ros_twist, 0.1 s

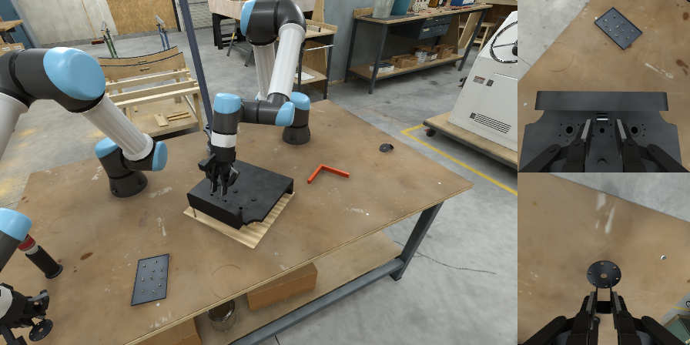R 592 -643 86, -31 -8 -95, 27 -96 0, 22. L 433 -103 160, 18 -29 -94, -83 -56 2, 31. Camera 1076 -218 724, -72 29 -63, 41 91 -5

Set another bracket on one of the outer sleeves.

right_twist: {linear: {x: 0.002, y: 0.010, z: 0.010}, angular: {x: 0.00, y: 0.00, z: 0.00}}
right_gripper: {position: 0.000}
left_twist: {linear: {x: 0.000, y: 0.000, z: 0.010}, angular: {x: 0.00, y: 0.00, z: 0.00}}
left_gripper: {position: 0.031}
